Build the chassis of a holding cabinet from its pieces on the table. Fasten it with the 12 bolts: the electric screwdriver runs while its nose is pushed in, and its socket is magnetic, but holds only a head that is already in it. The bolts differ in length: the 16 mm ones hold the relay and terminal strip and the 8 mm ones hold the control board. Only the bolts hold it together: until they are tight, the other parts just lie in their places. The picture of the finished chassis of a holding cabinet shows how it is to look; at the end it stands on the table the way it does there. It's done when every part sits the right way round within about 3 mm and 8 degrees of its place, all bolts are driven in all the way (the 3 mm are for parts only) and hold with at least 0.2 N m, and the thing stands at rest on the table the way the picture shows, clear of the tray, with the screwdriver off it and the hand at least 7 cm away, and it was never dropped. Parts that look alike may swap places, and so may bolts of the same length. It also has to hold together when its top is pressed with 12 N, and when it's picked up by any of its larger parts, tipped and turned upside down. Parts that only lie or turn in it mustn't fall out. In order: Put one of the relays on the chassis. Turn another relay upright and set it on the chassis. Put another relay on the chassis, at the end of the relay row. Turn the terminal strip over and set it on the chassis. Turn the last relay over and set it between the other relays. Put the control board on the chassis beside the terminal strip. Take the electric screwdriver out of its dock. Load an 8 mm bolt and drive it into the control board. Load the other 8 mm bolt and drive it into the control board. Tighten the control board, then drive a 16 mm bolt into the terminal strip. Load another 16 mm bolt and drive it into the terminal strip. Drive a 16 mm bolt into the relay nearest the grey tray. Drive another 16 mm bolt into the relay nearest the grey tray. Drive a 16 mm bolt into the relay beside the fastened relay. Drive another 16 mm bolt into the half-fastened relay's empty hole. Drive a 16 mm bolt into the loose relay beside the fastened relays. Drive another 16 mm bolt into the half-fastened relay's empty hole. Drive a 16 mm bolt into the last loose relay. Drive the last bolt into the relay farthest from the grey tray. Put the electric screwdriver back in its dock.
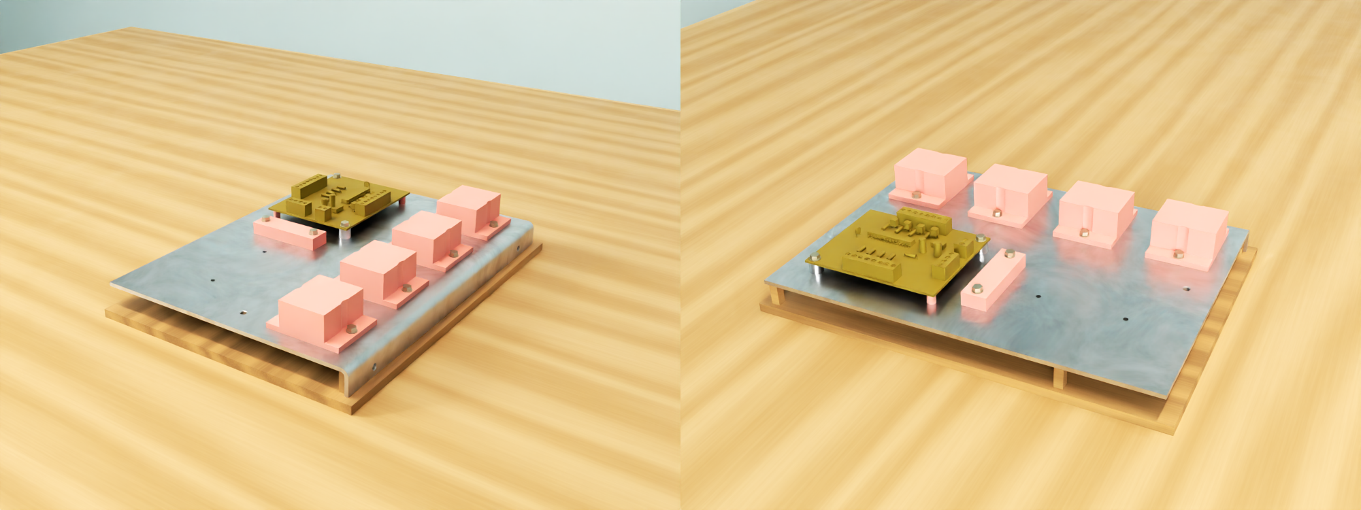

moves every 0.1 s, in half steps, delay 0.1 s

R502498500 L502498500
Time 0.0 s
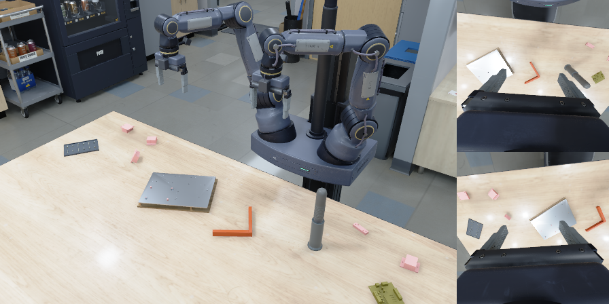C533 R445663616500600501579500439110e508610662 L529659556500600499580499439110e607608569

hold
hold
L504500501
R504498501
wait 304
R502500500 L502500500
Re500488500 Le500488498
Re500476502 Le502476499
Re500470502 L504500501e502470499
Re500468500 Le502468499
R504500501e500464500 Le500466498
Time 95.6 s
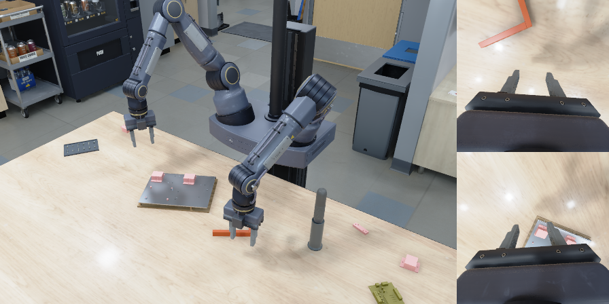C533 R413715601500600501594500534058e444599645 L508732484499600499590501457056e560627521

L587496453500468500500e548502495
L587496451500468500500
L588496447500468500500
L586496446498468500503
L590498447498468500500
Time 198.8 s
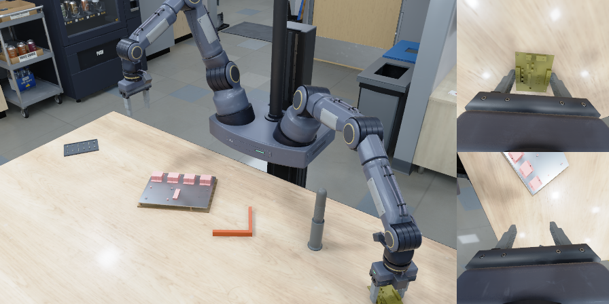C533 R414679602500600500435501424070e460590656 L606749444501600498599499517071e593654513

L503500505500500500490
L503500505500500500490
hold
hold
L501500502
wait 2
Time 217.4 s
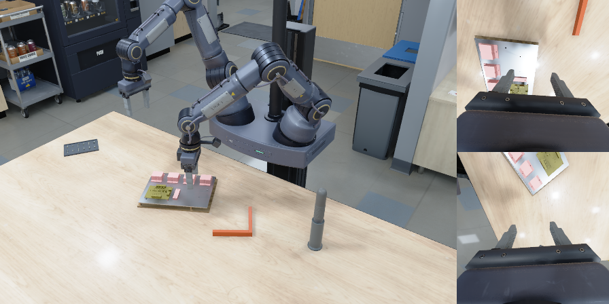C533 R414680602500600500435501424070e460590657 L466717542498600499487498401074e528613547

L585466462
L585464462500498500500
L587466461500498500497
L587468461500498498507
L586466458
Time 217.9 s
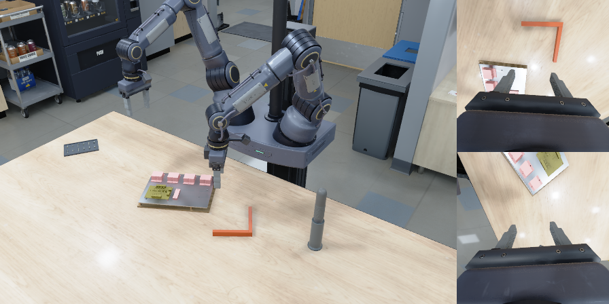C533 R414679602500600500435501424070e460590657 L489708531498600498489498401074e550603545

L585464460
L587464463502498500505
L585464462
L585466460
L587470461
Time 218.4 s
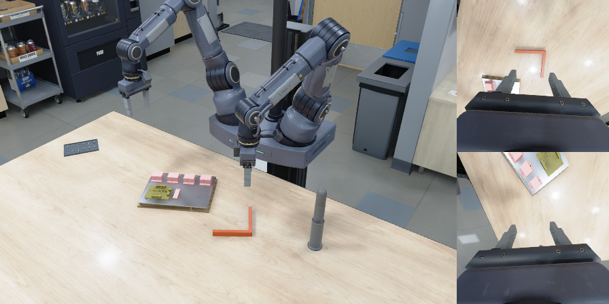C533 R414679602500600500435501424070e460590656 L512698520498600499490499400068e570597549

L590472459500498498497
L590472459
L585470460
L586468458500498500500
L586466456
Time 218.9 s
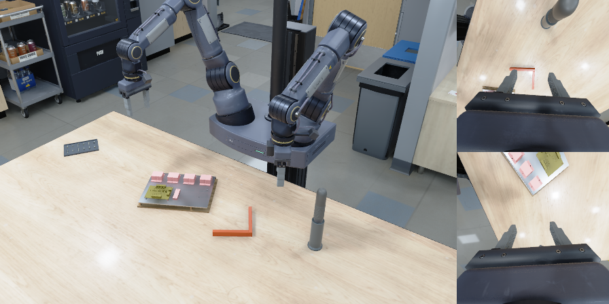C533 R414679602500600500435501424070e460590656 L536690509498600500491500400065e584593557

L588466457
L585468460500498498497
L575470468
L561472475500498500507
L543480483
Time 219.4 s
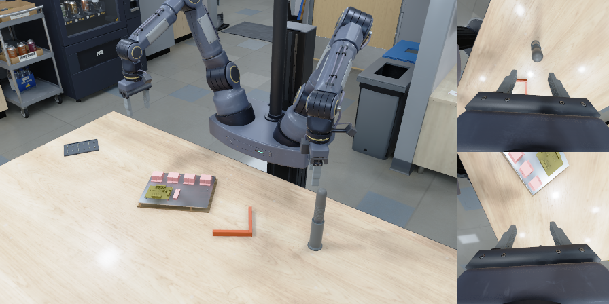C533 R414679602500600500435501424070e460590656 L558682498499600500493500400065e590592563

L529488490
L517494498
L506496501
hold
hold
hold
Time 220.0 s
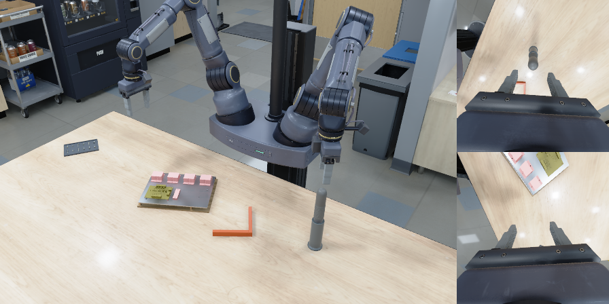C533 R414679602500600500435501424070e460590656 L564679496498600500493500400062e591592564

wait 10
L501506502
L500514502
L499524504
L499534504
L500548502
